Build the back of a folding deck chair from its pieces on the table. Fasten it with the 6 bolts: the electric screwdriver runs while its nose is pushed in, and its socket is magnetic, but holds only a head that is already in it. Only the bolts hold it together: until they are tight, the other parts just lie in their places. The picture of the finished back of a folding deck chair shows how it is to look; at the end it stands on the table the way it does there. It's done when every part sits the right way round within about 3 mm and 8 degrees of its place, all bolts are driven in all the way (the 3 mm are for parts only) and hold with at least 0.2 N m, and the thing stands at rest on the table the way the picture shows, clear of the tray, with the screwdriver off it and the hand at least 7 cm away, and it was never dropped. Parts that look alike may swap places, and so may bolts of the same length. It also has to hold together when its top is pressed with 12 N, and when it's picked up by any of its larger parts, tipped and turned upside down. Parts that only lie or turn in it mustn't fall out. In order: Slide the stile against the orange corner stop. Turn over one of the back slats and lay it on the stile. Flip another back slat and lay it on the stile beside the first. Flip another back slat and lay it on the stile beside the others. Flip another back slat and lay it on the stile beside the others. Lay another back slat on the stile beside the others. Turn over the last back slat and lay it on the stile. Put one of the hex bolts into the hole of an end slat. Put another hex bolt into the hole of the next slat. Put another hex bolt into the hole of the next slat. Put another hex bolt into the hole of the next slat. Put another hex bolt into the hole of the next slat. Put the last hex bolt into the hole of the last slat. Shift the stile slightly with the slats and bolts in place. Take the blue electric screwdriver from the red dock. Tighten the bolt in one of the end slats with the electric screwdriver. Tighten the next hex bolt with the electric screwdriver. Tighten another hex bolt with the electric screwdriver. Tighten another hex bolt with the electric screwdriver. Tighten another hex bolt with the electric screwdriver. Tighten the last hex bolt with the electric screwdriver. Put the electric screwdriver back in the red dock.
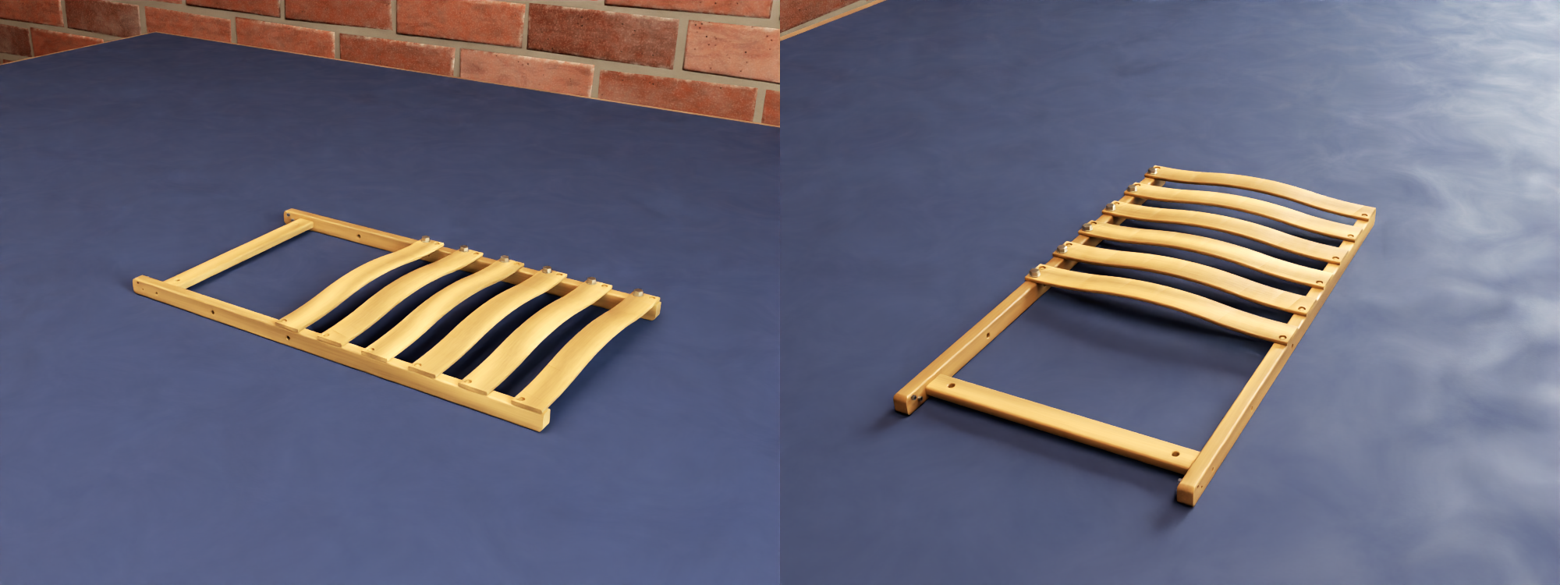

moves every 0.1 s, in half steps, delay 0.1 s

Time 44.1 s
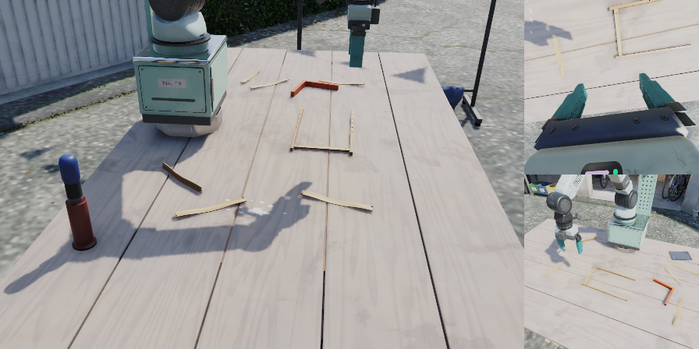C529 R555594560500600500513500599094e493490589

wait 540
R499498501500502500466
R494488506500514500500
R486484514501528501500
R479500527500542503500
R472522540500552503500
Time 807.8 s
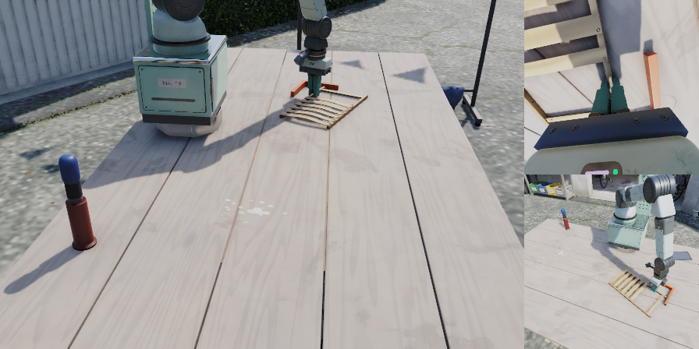C529 R543659676500600500415501552007e516527652

hold
hold
hold
hold
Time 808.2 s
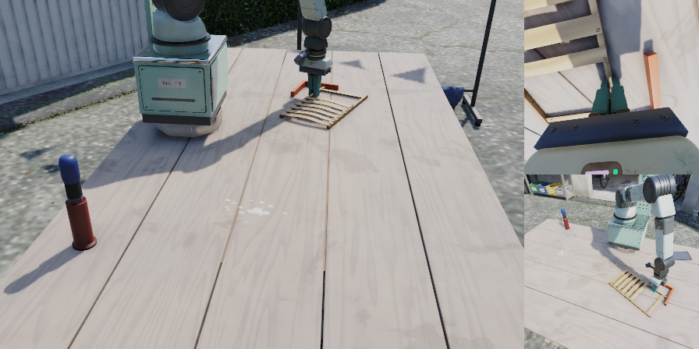C529 R543659676500600500415501552007e516527652

hold
hold
hold
hold
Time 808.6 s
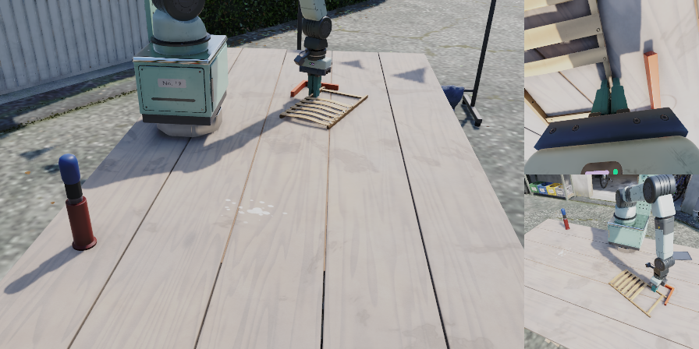C529 R543659676501600500415501552007e516527652

hold
hold
hold
hold
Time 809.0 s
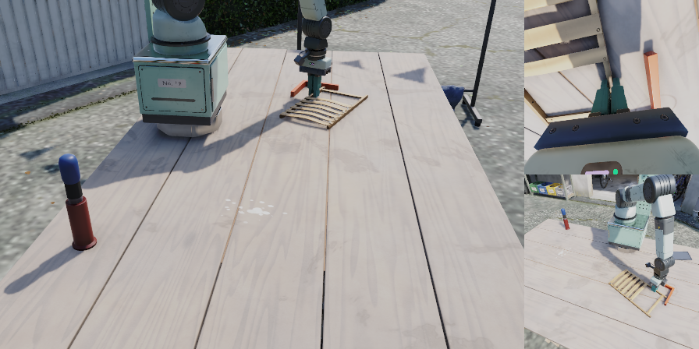C529 R543659676501600500415501552007e516527652

hold
hold
hold
hold
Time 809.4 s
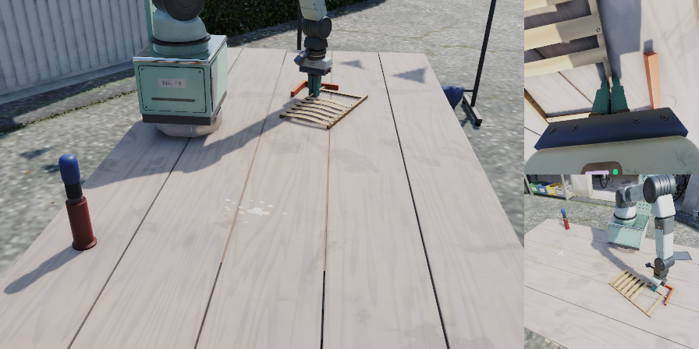C529 R543659676501600500415501552007e516527652

hold
hold
hold
hold
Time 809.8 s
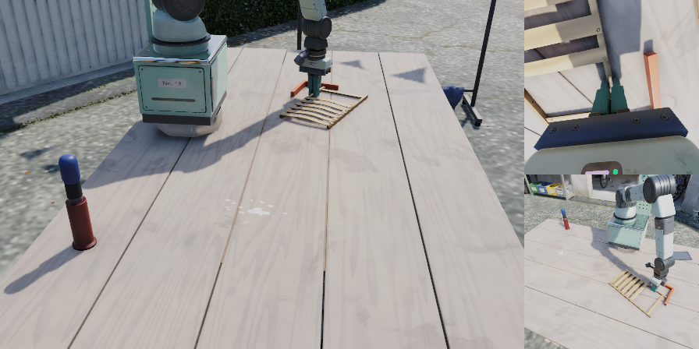C529 R543659676501600500415501552007e516527652

hold
hold
hold
hold
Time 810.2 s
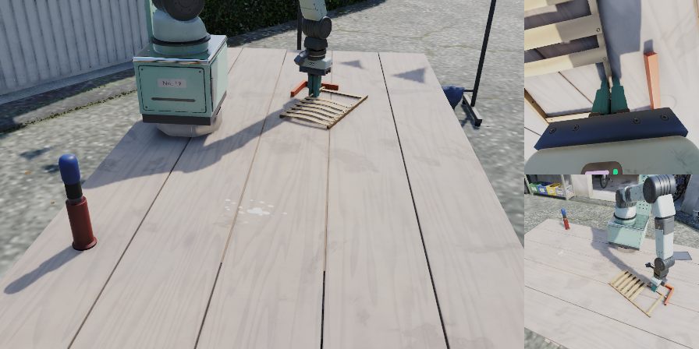C529 R543659676501600500415501552007e516527652

hold
hold
hold
hold
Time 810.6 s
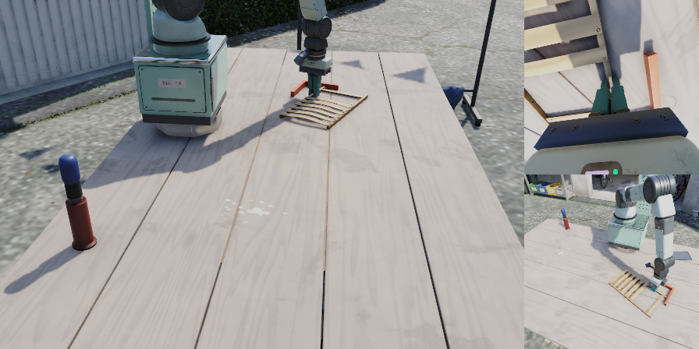C529 R543659676501600500415501552007e516527652

hold
hold
hold
hold
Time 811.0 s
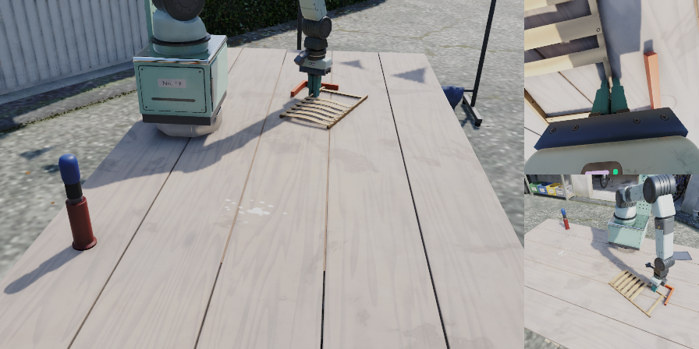C529 R543659676501600500415501552007e516527652

hold
hold
hold
hold
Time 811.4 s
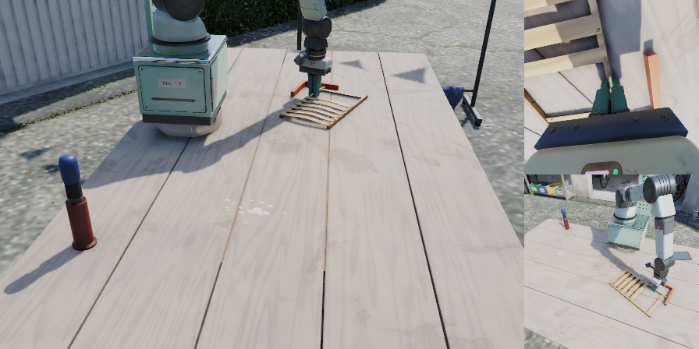C529 R543659676501600500415501552007e516527652

hold
hold
hold
hold
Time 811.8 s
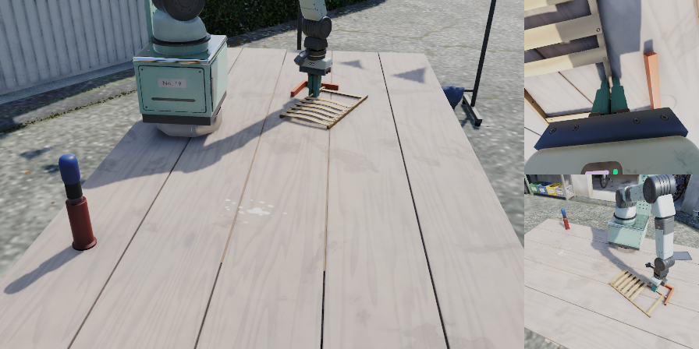C529 R543659676501600500415501552007e516527652

hold
hold
hold
hold
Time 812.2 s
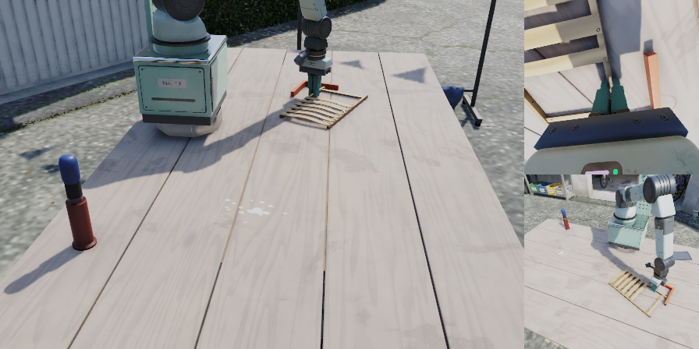C529 R543659676501600500415501552007e516527652

hold
hold
hold
hold
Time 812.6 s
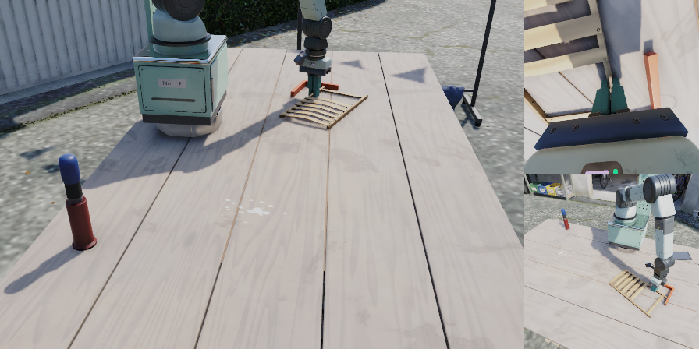C529 R543659676501600500415501552007e516527652

hold
hold
hold
hold
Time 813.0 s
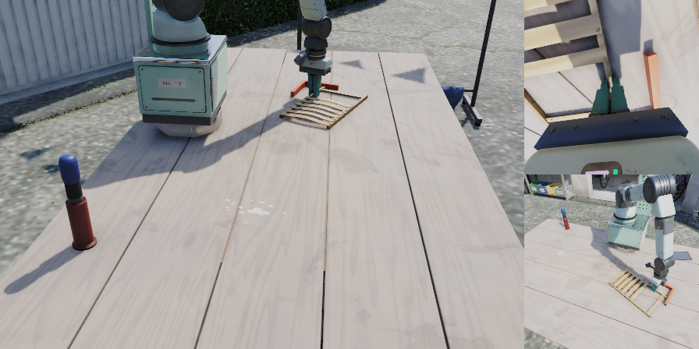C529 R543659676501600500415501552007e516527652

hold
hold
hold
hold
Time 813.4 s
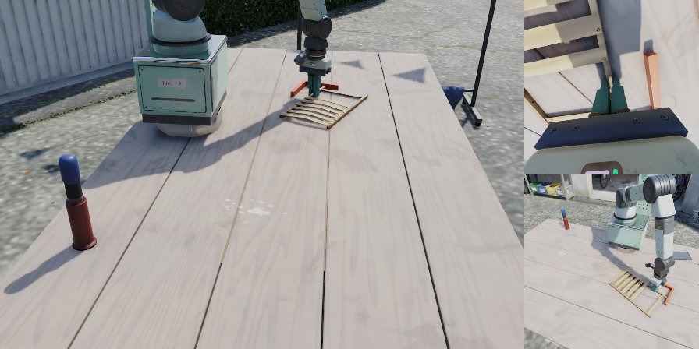C529 R543659676501600500415501552007e516527652

hold
hold
hold
hold
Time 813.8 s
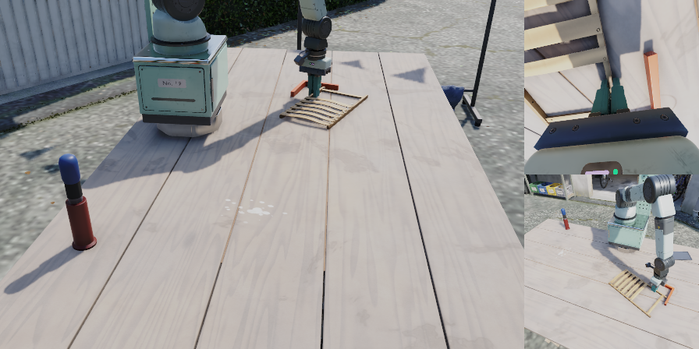C529 R543659676501600500415501552007e516527652

hold
hold
hold
hold
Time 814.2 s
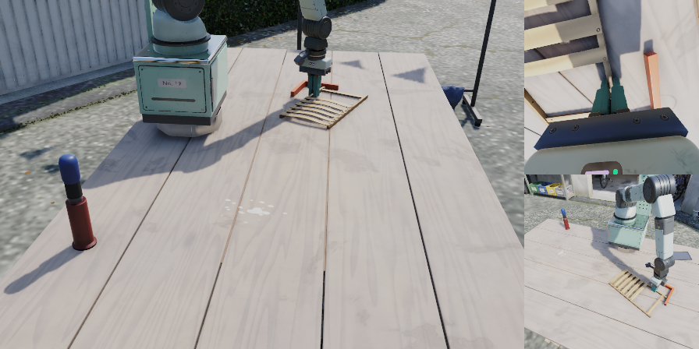C529 R543659676501600500415501552007e516527652

hold
hold
hold
hold
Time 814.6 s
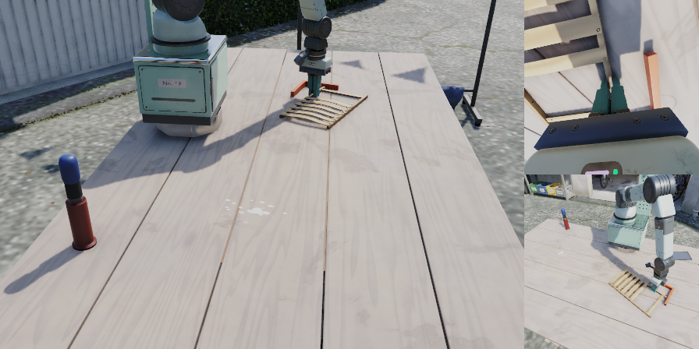C529 R543659676501600500415501552007e516527652

hold
hold
hold
hold
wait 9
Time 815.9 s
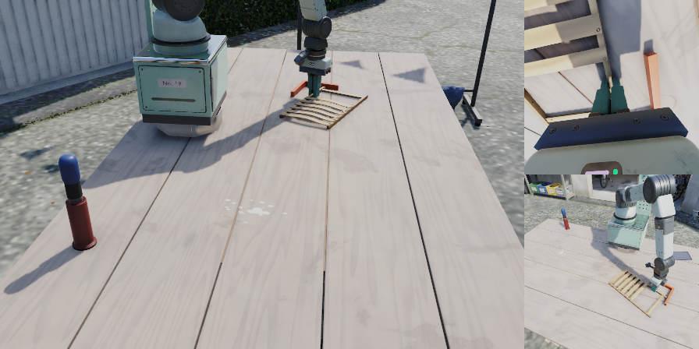C529 R543659676501600500415500552007e516527652

hold
hold
hold
hold
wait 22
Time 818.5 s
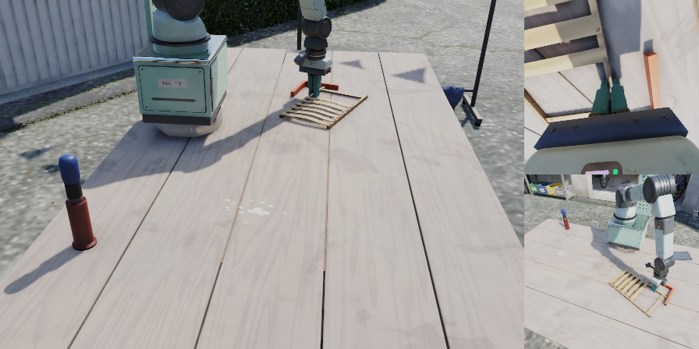C529 R543659676501600500415500552007e516527652

hold
hold
hold
hold
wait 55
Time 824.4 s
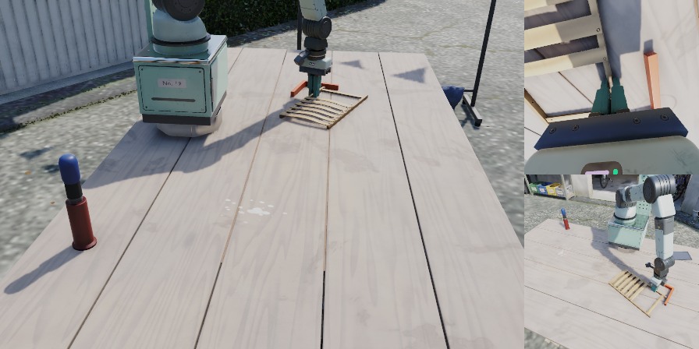C529 R543659676501600500415500552007e516527652

hold
hold
hold
hold
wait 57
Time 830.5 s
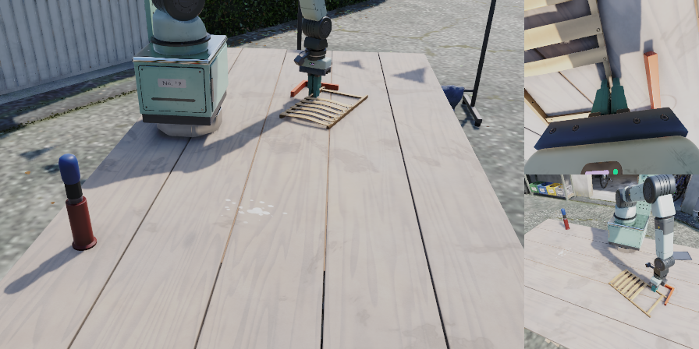C529 R543659676501600500415500552007e516527652

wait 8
R500500500
R500498500
R500498503
R501498504
R503498506
R504498504
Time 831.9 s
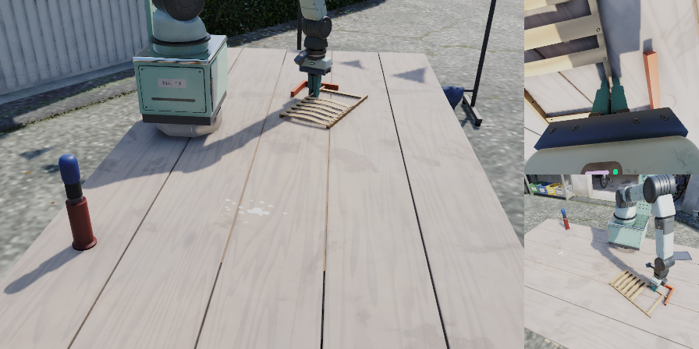C529 R543659676500600500415500552007e516527652

R503498506
hold
R501500504
R501500501
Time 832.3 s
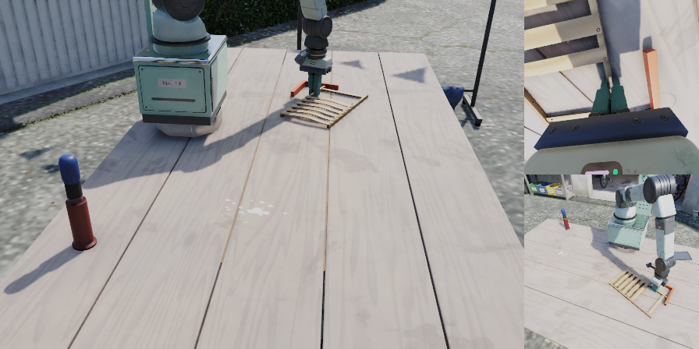C529 R543659677500600500415500552007e516527652

hold
hold
hold
hold
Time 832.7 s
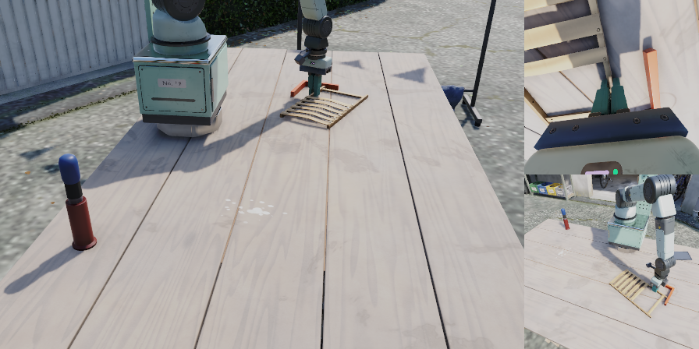C529 R543659677500600500415500552007e516527653

hold
hold
hold
hold
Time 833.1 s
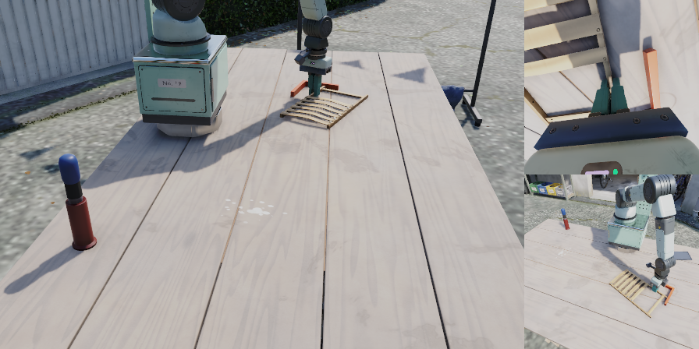C529 R543659677500600500415500552007e516527653

hold
hold
R501500504
hold
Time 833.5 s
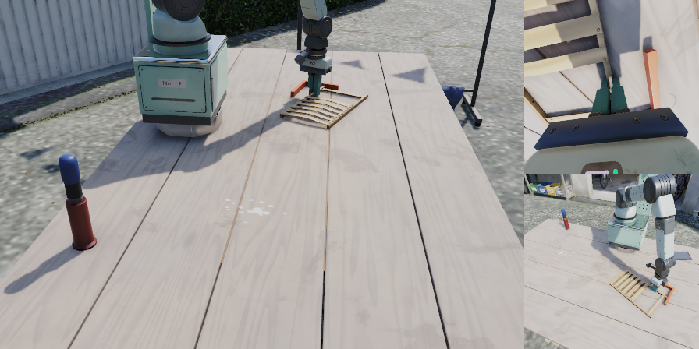C529 R543659677500600500415500552007e516527653

hold
hold
hold
hold
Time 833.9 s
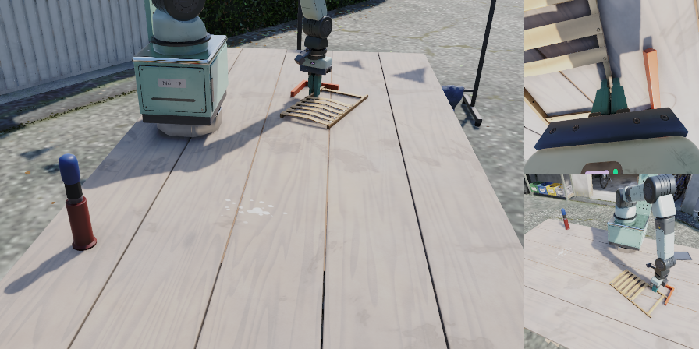C529 R543659677500600500415500552007e516528653

hold
hold
hold
hold
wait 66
